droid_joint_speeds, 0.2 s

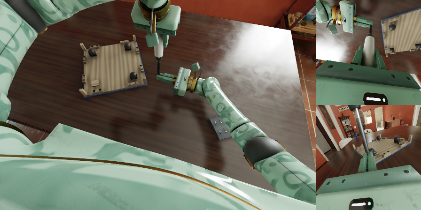R joints 41 4 -48 56 143 -64 93, 490 117 849, 0 100 -1, 100 0 0, 3. L joints 88 33 -72 113 113 -125 119, 494 122 1020, 31 0 -95, 0 100 0, 30. Torso joints 309. Base. Camera 137 18 1323, 42 13 -90, 29 -96 0

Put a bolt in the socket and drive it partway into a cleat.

[0.00, 0.00, 0.00, 0.00, 0.00, 0.00, 0.00, 0.95, 0.01, 0.00, 0.00, -0.01, 0.01, 0.00, -0.01, 1.00, 0.000, 0.000, 0.000, 0.00]
